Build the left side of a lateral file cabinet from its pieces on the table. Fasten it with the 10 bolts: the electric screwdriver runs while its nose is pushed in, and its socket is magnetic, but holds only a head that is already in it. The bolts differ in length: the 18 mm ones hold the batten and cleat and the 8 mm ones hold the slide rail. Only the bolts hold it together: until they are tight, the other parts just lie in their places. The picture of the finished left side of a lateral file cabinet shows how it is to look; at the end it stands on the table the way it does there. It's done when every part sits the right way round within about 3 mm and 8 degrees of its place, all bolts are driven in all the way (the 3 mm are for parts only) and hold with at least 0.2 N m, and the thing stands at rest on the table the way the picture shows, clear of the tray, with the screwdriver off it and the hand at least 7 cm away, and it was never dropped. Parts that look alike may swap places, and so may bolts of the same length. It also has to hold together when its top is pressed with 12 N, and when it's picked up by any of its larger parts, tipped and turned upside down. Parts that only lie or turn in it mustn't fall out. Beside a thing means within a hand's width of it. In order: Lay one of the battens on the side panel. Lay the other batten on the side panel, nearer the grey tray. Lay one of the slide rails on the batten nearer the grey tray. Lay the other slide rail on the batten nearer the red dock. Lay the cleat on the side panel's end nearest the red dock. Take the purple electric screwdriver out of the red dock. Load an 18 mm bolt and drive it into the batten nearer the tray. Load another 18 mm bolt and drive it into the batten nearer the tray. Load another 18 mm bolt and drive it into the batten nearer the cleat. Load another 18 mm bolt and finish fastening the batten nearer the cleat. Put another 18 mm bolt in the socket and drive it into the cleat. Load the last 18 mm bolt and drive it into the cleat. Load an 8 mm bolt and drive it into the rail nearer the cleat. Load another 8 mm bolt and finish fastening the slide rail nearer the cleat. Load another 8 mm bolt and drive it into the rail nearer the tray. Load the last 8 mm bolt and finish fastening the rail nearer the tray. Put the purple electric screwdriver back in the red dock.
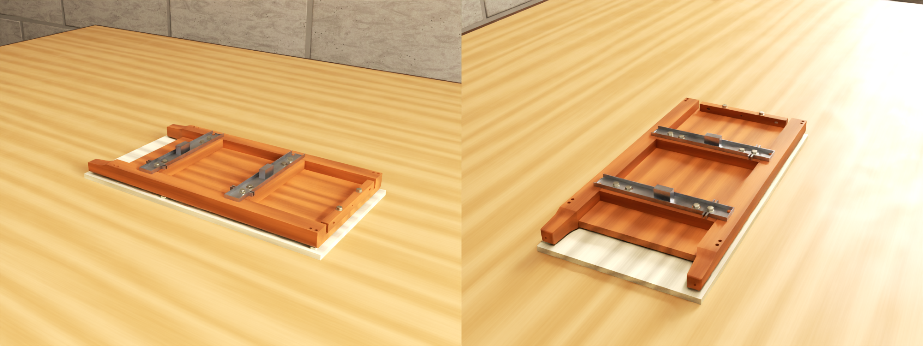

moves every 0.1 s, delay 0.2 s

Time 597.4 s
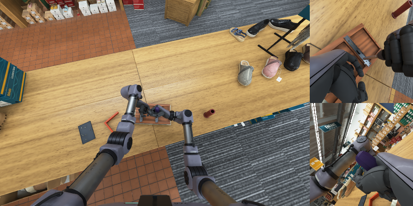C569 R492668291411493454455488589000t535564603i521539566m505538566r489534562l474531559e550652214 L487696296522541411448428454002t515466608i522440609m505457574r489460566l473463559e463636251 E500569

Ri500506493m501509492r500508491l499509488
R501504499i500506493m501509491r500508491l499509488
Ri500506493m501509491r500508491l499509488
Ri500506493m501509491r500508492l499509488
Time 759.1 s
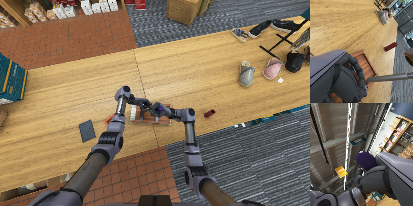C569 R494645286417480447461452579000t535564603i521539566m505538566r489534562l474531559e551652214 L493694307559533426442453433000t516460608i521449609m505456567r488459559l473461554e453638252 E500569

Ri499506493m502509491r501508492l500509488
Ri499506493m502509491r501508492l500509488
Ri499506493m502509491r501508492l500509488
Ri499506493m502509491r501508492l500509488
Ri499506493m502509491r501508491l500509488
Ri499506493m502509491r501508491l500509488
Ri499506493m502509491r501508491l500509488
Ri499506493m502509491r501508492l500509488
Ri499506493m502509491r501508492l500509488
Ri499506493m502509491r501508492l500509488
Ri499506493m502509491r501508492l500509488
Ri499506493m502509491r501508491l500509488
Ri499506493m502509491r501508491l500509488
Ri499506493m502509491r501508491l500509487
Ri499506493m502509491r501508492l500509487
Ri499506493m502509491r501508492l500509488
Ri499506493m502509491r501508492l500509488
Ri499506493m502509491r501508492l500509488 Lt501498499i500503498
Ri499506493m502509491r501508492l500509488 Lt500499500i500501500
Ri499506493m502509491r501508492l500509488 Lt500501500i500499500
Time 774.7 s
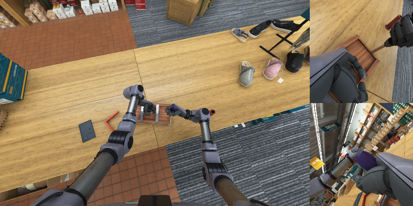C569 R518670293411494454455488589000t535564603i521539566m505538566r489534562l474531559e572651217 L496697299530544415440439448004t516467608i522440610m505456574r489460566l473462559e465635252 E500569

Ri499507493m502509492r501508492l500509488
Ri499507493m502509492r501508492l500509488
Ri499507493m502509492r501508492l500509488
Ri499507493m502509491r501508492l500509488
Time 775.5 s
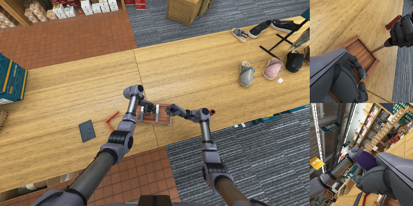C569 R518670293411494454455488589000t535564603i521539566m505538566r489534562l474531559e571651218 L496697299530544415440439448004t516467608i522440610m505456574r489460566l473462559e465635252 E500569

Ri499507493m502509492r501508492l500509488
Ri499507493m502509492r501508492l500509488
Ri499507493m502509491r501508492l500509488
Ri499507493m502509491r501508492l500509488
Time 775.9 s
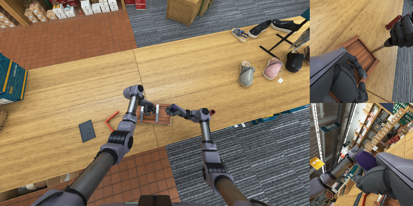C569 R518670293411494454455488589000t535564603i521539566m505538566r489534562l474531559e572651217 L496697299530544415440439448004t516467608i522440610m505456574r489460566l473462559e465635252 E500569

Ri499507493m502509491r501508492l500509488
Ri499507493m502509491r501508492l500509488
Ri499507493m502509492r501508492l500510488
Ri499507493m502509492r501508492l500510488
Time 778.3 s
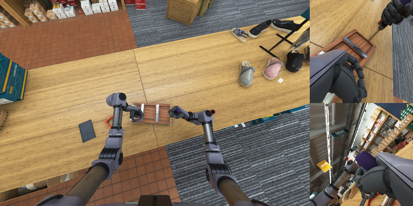C568 R520667294412488454458474587000t535564603i521539566m505538566r489534562l474531559e572649222 L469693292527557422431455443000t516462607i522445609m505456572r489460564l473463558e449646239 E500569

R512503490507500507500i499506493m502509491r501508492l500509488 L456500473515512497500
R510502491505500506500i499507493m502509491r501508492l500509488 L458500472515513498500
R508500493504500504500i499507493m502509491r501508492l500509488 L459501471514513499500
R505497497i499507493m502509492r501508492l500509488 L458501471514515499500
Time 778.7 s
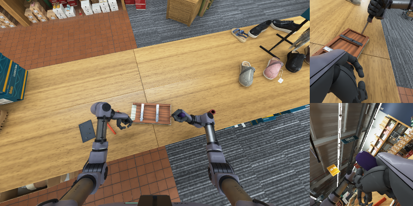C569 R529669284414483452462461583000t535564603i521539566m505538566r489534562l474531559e578650217 L452694275518573434420472447000t515465608i522442610m505456574r489460566l473462560e435651218 E500569

R502494499501499501500i499506493m502509492r501508492l500509488 L456501470514517499500
R500491500i499506493m502509492r501508492l500509488 L456501472514518499500
R499488500i499506493m502509491r501508492l500509488 L457501474514519499500
R493484498i499507493m502509491r501508492l500509488 L460501474513519499500
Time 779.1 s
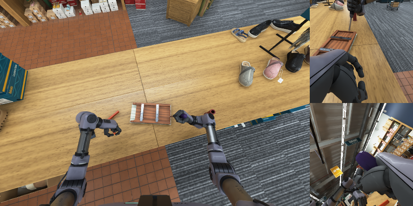C568 R528667288415481451462457582000t535564603i521539566m505538566r489534562l474531559e576648223 L431694269505586449409483462000t515465608i522442610m505456574r489460566l473462560e412646209 E500569

R484480497i499507493m502509491r501508491l500509488 L460502473512521499500
R472479495501500501500i499506493m502509491r501508491l500509489 L458503472512523499500
R463481494502499501500i499506493m502509491r501508492l500509489 L457503473511523498500
R457482494i499506493m502509492r501508492l500509488 L456503473510524496500
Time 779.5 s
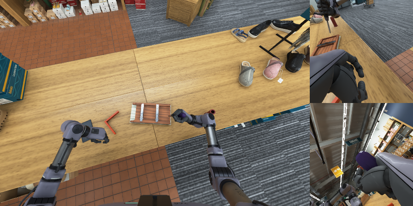C569 R525660281415481451462457582000t535564603i521539566m505538566r489534562l474531559e578650213 L415696252493594467401489489000t515465608i522442610m505456574r489460566l473462560e394634191 E500569

R455484493502499501500i499507493m502509492r501508492l500509488 L455503473510525495500
R457485493502499501500i499507493m502509491r501508492l500509488 L455504473510526495500
R461486495502499500500i499506493m502509491r501508492l500509488 L456505474509526494500
R469489496502499500500i499506493m502509491r501508492l500509488 L456507473507527492500
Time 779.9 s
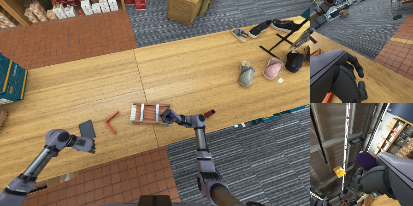C569 R507653278417480449462454580000t535564603i521539566m505538566r489534562l474531559e565653208 L396697241490598486403493524000t515465608i522442610m505456574r489460566l473462560e376614186 E500569

R479493497i499506493m502509491r501508492l500509488 L458507475506526491500
R488496498501500500500i499506493m502509491r501508492l500509488 L468507479504518493500
R494497500i499506493m502509491r501508492l500509488 L480507486502508497500
Ri499506493m502509491r501508492l500509488 L489506493
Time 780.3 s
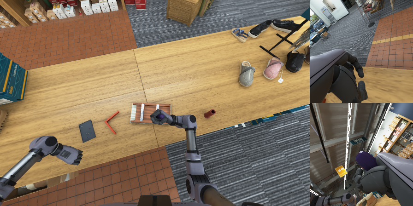C569 R495649276417480447461453579000t535564603i521539566m505538566r489534562l474531559e552653205 L378700230499600499419500558000t515465608i522442610m505456574r489460566l473462560e369600187 E500569

Ri499506493m502509491r501508491l500509488 L496504498
Ri499506493m502509491r501508491l500509488
Ri499506493m502509491r501508492l500509488
Ri499506493m502509492r501508492l500509488
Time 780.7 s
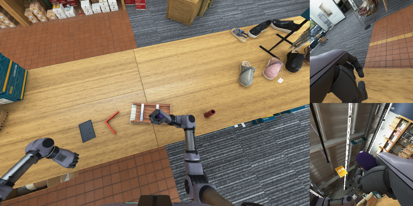C569 R494648276417480447461452579000t535564603i521539566m505538566r489534562l474531559e550653205 L374702227501600500421500561000t515465608i522442610m505456574r489460566l473462560e369601187 E500569

Ri499506493m502509492r501508492l500509488 L500501500
Ri499506493m502509492r501508492l500509488
Ri499506493m502509491r501508492l500509488 L500500500
Ri499506493m502509491r501508492l500509488
Ri499506493m502509491r501508492l500509488
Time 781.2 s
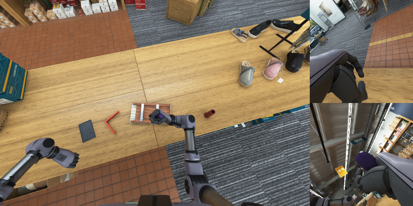C569 R494648276417480447461452579000t535564603i521539566m505538566r489534562l474531559e550653205 L374703227500600500421500561000t515465608i522442610m505456574r489460566l473462560e369601187 E500569

Ri499506493m502509491r501508492l500509488
Ri499506493m502509491r501508492l500509488
Ri499506493m502509491r501508491l500509488
Ri499506493m502509491r501508491l500509488
Ri499506493m502509491r501508492l500509488
Ri499506493m502509491r501508492l500509488
Ri499506493m502509491r501508492l500509488
Ri499506493m502509492r501508492l500509488
Ri499506493m502509492r501508492l500509488
Ri499506493m502509491r501508492l500509488
Ri499506493m502509491r501508492l500509488 B501501496
Ri499506493m502509491r501508492l500509488 B506503483
Ri499506493m502509491r501508492l500509488 B512505466
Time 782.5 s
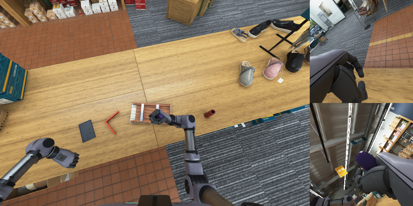C569 R494648276417480447461452579000t535564603i521539566m505538566r489534562l474531559e550653205 L374702227500600500421500561000t515465608i522442610m505456574r489460566l473462560e369601187 E500569

R500499502i499506493m502509491r501508492l500509488 B517507451
Ri499506493m502509491r501508492l500509488 B520509441
Ri499506493m502509491r501508491l500509488 B521509439
Ri499506493m502509491r501508491l500509488 B518508447
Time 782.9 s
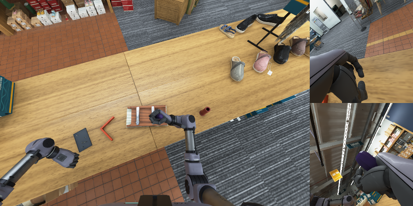C569 R492651280416480449463452580000t535564603i521539566m505538566r489534562l474531559e547655208 L371705234500600500422500563000t515465608i522442610m505456574r489460566l473462560e366603189 E500569

R500500500501500500500i499506493m502509491r501508492l500509488 B514506460
R500500499i499506493m502509492r501508492l500509488 B507504479
Ri499506493m502509492r501508492l500509488
Ri499506493m502509492r501508492l500509488
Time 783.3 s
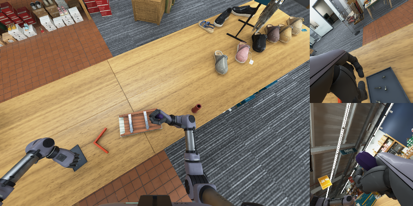C568 R490651279416481448462452579000t535564603i521539566m505538566r489534562l474531559e546655207 L369705232500600500422500562000t515465608i522442610m505456574r489460566l473462560e365604189 E500569

Ri499506493m502509491r501508492l500509488
Ri499506493m502509491r501508492l500509488
Ri499506493m502509491r501508492l500509488
Ri499506493m502509491r501508492l500509488
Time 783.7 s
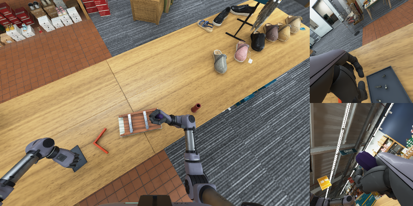C569 R492649278417480448462452579000t535564603i521539566m505538566r489534562l474531559e547653207 L371703231500600500422500562000t515465608i522442610m505456574r489460566l473462560e366602190 E500569

Ri499506493m502509491r501508492l500509488
Ri499506493m502509491r501508492l500509488
Ri499506493m502509491r501508491l500509488
Ri499506493m502509491r501508491l500509488
Ri499506493m502509491r501508492l500509488
Ri499506493m502509491r501508492l500509488
Ri499506493m502509492r501508492l500509487 L500502500
Ri499506493m502509492r501508492l500509487 L500509500
Ri499506493m502509492r501508492l500509488 L501516500
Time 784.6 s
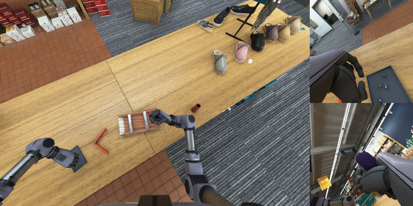C568 R490651279417480448462452579000t535564603i521539566m505538566r489534562l474531559e546655207 L369705230500600500421500561000t515465608i522442610m505456574r489460566l473462560e365603189 E500569

Ri499506493m502509491r501508492l500509488 L502521501
Ri499506493m502509491r501508492l500509488 L502522501
Ri499506493m502509491r501508492l500509488 L501518501
Ri499506493m502509491r501508492l500509488 L500511501
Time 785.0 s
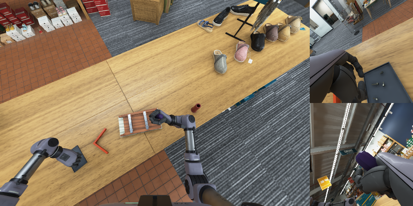C569 R492649278417480448462452579000t535564603i521539566m505538566r489534562l474531559e547653207 L371711231501600500422500562000t515465608i522442610m505456574r489460566l473462560e371612189 E500569

Ri499506493m502509492r501508492l500509488 L500506501
Ri499506493m502509492r501508492l500509488 L500503500
Ri499506493m502509492r501508492l500509488
Ri499506493m502509491r501508492l500509488
